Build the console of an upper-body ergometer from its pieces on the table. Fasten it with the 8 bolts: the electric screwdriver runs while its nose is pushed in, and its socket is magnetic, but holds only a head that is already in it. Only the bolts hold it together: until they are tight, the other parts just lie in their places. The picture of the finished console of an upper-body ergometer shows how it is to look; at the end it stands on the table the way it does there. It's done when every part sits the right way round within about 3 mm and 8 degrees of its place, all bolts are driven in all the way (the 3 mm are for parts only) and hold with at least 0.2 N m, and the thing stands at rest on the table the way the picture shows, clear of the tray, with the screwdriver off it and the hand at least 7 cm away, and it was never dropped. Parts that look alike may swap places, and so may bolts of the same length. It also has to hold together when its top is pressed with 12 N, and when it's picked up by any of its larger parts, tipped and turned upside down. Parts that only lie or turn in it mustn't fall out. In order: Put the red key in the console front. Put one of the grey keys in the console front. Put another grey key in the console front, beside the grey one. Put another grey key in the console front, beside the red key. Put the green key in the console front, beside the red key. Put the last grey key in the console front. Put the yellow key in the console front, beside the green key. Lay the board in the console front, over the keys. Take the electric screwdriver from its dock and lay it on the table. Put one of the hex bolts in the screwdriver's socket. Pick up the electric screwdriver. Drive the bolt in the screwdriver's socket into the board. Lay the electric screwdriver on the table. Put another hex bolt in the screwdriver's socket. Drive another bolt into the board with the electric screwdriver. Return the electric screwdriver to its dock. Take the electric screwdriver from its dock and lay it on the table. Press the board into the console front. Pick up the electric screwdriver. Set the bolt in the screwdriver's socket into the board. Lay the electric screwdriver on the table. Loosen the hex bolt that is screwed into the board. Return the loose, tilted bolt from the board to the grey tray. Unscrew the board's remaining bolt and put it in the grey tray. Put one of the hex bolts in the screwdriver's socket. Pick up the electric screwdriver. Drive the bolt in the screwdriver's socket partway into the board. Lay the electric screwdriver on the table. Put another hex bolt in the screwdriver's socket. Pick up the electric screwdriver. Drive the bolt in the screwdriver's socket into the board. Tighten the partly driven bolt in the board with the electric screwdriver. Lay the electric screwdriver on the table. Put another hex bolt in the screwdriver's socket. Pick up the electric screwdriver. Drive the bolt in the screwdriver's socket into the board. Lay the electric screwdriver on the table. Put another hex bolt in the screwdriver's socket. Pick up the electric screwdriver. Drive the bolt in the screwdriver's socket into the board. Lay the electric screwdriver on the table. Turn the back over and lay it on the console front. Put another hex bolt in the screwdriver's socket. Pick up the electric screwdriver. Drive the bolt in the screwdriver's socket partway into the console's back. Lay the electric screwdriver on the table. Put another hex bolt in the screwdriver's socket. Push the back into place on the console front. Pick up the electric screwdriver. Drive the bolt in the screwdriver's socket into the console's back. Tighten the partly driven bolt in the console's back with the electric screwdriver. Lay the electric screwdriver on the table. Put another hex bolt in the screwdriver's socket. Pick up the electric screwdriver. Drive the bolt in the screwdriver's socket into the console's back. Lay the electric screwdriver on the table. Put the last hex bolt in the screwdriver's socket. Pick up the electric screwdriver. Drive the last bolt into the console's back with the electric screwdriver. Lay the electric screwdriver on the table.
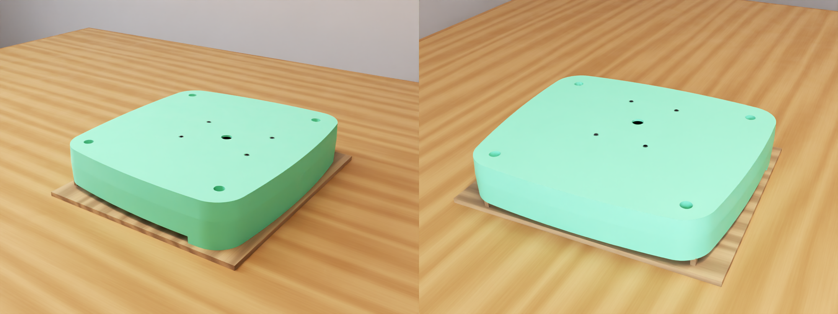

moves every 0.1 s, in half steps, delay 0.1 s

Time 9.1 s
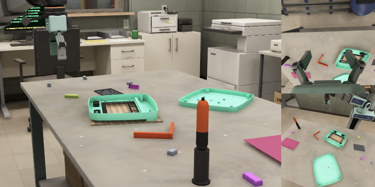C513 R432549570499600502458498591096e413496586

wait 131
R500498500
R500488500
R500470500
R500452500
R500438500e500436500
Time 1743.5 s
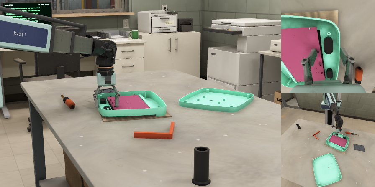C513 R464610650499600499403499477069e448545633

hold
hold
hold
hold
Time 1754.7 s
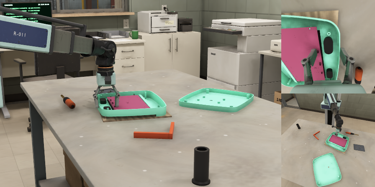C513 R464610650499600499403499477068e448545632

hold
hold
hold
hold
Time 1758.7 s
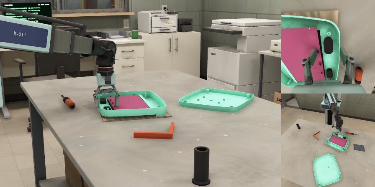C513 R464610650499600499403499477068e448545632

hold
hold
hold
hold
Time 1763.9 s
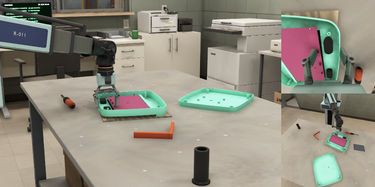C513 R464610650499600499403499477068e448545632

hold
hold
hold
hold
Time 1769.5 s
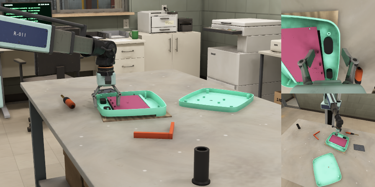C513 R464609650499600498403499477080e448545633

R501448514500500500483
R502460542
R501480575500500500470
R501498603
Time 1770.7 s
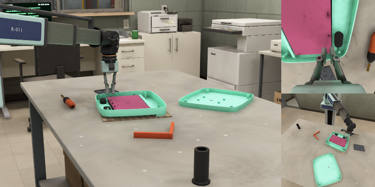C513 R465604691498600498403498477011e451541672

hold
hold
hold
hold
hold
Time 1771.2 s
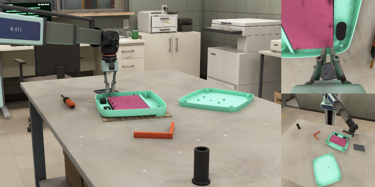C513 R465604696499600499403498477010e451541676

hold
R502506499
R502514499
R502520499
R500522500
R500516500
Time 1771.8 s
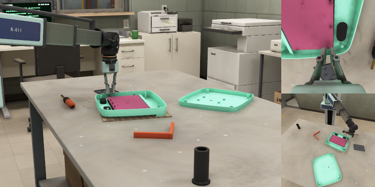C513 R465606696499600499403498477011e451543676

hold
hold
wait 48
R500504500
R500506500
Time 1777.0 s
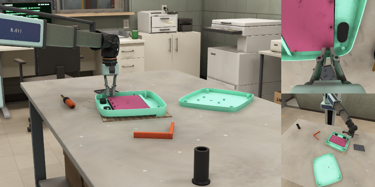C513 R465608696499600499403498477010e451545676

R500508500
R500508500
hold
hold
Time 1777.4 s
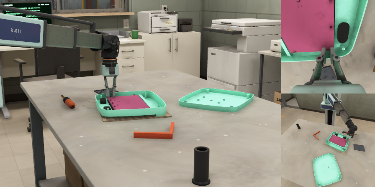C513 R465609696499600499403498477010e451546676

hold
hold
hold
hold
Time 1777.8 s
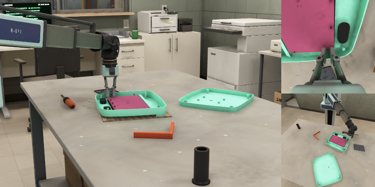C513 R465609696499600499403498477011e451546676

hold
hold
hold
hold
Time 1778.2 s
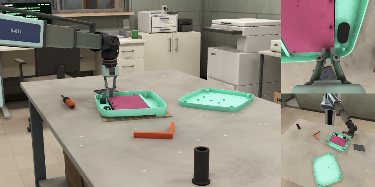C513 R465609696499600499403498477011e451546676

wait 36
R498500501500508500500
R498498501500522500500
R500498500500534500500
R499498498500542500500
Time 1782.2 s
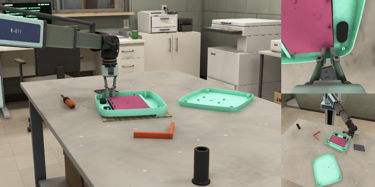C513 R465609696499600499401498484011e451546676

R499500498500546500500
R499500498500546500500
R500500500500546500500
R500500500500542500500
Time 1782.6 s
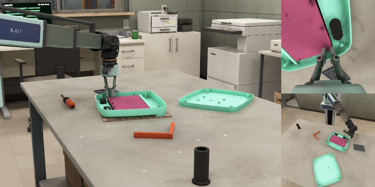C513 R464609695498600499401498511010e451546676

R500500500502534499500
R500502500
hold
hold
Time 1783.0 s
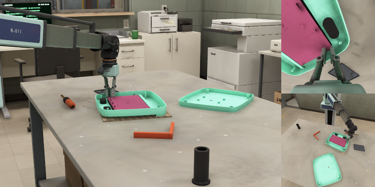C513 R464609695498600500404498529010e451546676

R500502500
hold
hold
hold
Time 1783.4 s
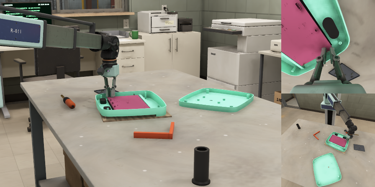C513 R464609695498600500404498529010e451546676

hold
hold
hold
hold
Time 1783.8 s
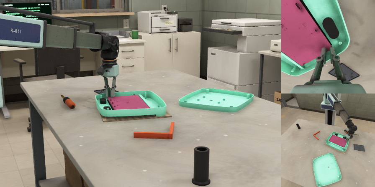C513 R464609695498600500404498529010e451546676

hold
hold
R502502499498500501495
R502504499498500501495
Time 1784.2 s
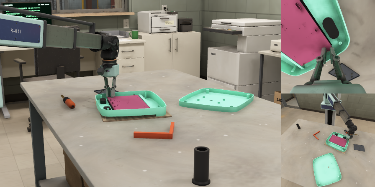C513 R464609695498600500404498529010e451546676

R502504499500500500495
hold
hold
hold
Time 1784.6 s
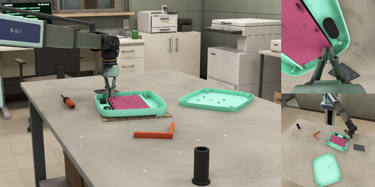C513 R464609695498600500404498529005e451546676

hold
hold
hold
hold
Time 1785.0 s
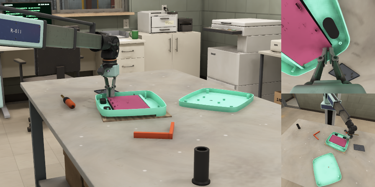C513 R464609695498600500404498529005e451546676

hold
hold
hold
hold
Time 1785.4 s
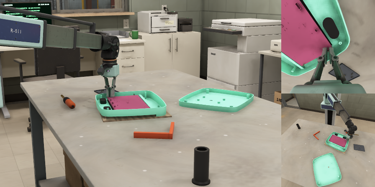C513 R464609695498600500404498529005e451546676

hold
hold
hold
hold
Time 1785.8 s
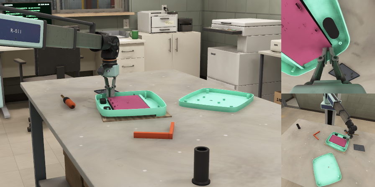C513 R464609695498600500404498529005e451546676

hold
hold
hold
hold
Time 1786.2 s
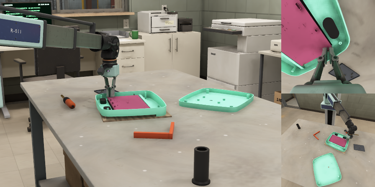C513 R464609695498600500404498529005e451546676

hold
hold
hold
hold
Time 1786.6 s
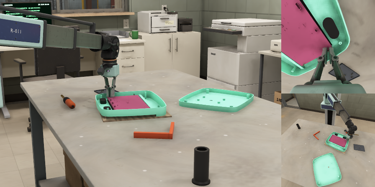C513 R464609695498600500404498529005e451546676

hold
hold
hold
hold
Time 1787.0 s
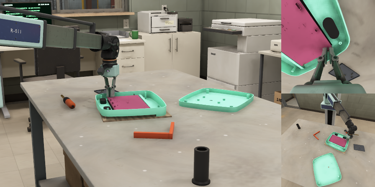C513 R464609695498600500404498529005e451546676

hold
hold
hold
hold
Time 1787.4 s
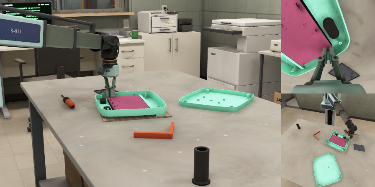C513 R464609695498600500404498529005e451546676

hold
hold
hold
hold
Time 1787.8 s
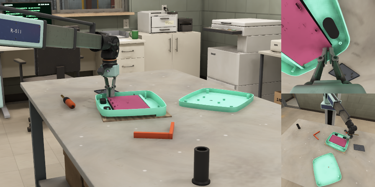C513 R464609695498600500404498529005e451546676

hold
hold
hold
hold
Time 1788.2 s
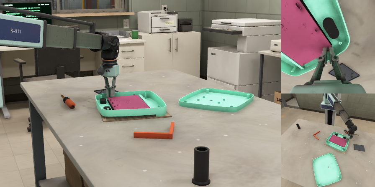C513 R464609695498600500404498529005e451546676

hold
hold
hold
hold
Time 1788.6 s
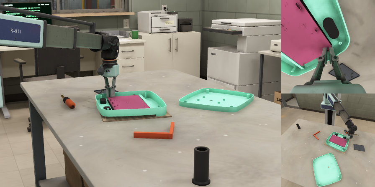C513 R464609695498600500404498529005e451546676

hold
hold
hold
hold
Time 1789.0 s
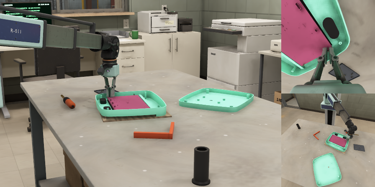C513 R464609695498600500404498529005e451546676

hold
hold
R501504502
hold
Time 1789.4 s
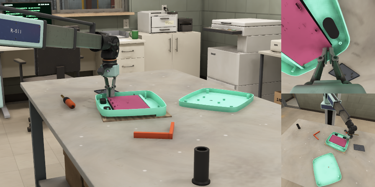C513 R464609695498600500404498529005e451546676

hold
R501506502
hold
hold
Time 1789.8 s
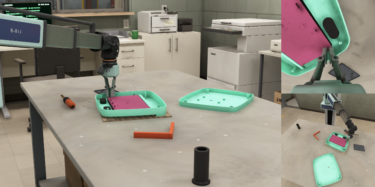C513 R464609695498600500404498529005e451546676

hold
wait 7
R501506502500498500500
R501506502500490500500
R501506502500484500500
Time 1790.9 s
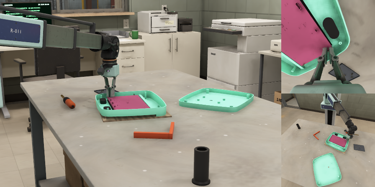C513 R464609695498600500404498528005e451546676

R500506500500478500500
R500506500500480500500
R500506500500486500500
hold
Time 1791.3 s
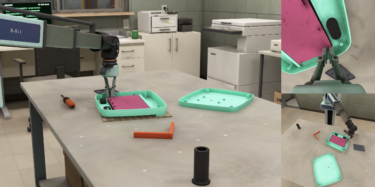C513 R464609695498600499402498517005e451546676

hold
hold
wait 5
R500504500498492501500
R501504502498486501500
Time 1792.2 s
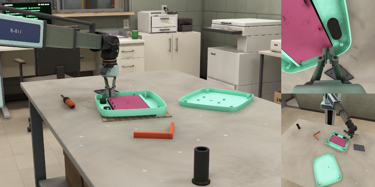C513 R464609695498600500401498516005e451546676

R500504500500480500500
R500504500500478500500
R500504500500482500500
hold
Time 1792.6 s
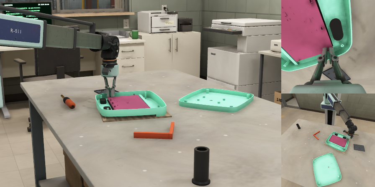C513 R464609695498600499400498508005e451546676

hold
hold
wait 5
R500504500500498500500
R500504500500490500500
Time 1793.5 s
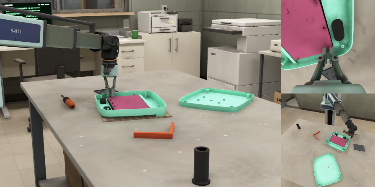C513 R465609695498600499400498501005e451546676

R500504500498482501500
R500504500498478501500
R500504500500480500500
R500504500500486500500
